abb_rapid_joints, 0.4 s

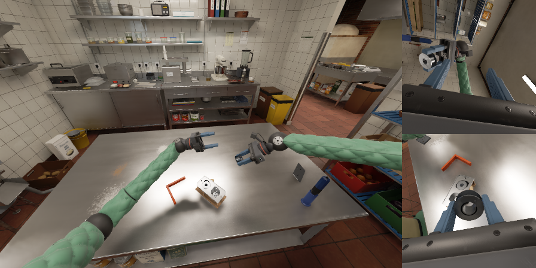R joints 85 77 -104 123 114 -36 -48, 622 -282 1004, 19 72 -67, 96 -27 -2, 48. L joints 38 18 -47 94 140 -54 8, 711 -159 1083, -25 -92 30, 7 30 95, 70. Torso joints 753. Camera 150 -16 1529, 81 -10 -58, -13 -99 0
T_ROB_R: MoveAbsJ [85.4,77.1,-103.7,123.4,114.2,-35.7,-48.1], vmax, fine, tool0;
T_ROB_R: g_MoveTo 48.4;
T_ROB_L: MoveAbsJ [38.0,17.6,-46.6,93.6,139.7,-54.3,8.0], vmax, fine, tool0;
T_ROB_L: g_MoveTo 70.1;
Set_torso [752.6];

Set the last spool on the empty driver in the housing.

T_ROB_R: MoveAbsJ [79.2,73.1,-93.9,119.8,135.8,-29.5,-64.6], vmax, fine, tool0;
T_ROB_R: g_MoveTo 38.2;
T_ROB_L: MoveAbsJ [37.8,17.5,-46.6,93.5,139.7,-54.4,7.8], vmax, fine, tool0;
Set_torso [755.4];
